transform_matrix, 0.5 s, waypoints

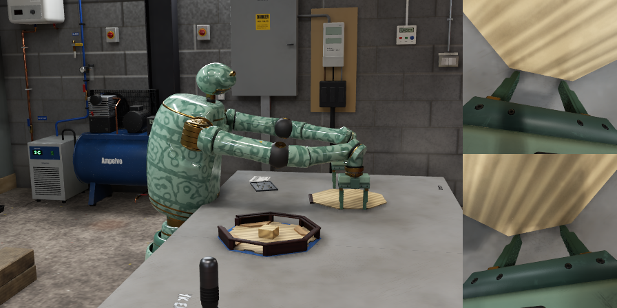R 697 -187 779, -1 1 -100, 100 3 -1, 74. L 690 117 779, 0 -1 -100, -100 -3 0, 74. Base. Camera 499 -2210 1373, -12 97 -19, 99 12 -2
right matrix: -0.031 0.999 -0.006 0.697 0.999 0.031 0.006 -0.187 0.006 -0.006 -1.000 0.779; gripper: 0.074
left matrix: 0.032 -0.999 -0.002 0.690 -0.999 -0.032 -0.006 0.117 0.006 0.002 -1.000 0.779; gripper: 0.074
base: 0.000 0.000 0.000

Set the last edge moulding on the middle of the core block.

right matrix: -0.032 0.999 -0.004 0.697 0.999 0.032 0.005 -0.186 0.005 -0.004 -1.000 0.775
left matrix: 0.031 -1.000 0.001 0.689 -1.000 -0.031 -0.006 0.117 0.007 -0.001 -1.000 0.774
